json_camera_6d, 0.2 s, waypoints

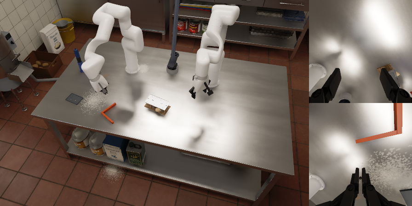R -360 -87 1787, 26 56 79, -82 56 -12, 6. L 288 -64 1605, 4 65 76, -83 44 -33, 84. Camera 2156, -4 -65 -76
{"right": {"position": [-0.360, -0.087, 1.787], "rotation": [0.513, 0.612, -0.602, -0.817, 0.563, -0.124], "gripper": 0.006}, "left": {"position": [0.288, -0.064, 1.605], "rotation": [0.552, 0.614, -0.564, -0.833, 0.442, -0.334], "gripper": 0.084}}

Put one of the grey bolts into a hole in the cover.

{"right": {"position": [-0.310, -0.087, 1.774], "rotation": [0.649, 0.478, -0.591, -0.676, 0.720, -0.160], "gripper": 0.000}, "left": {"position": [0.288, -0.064, 1.605], "rotation": [0.552, 0.614, -0.565, -0.833, 0.442, -0.334], "gripper": 0.084}}
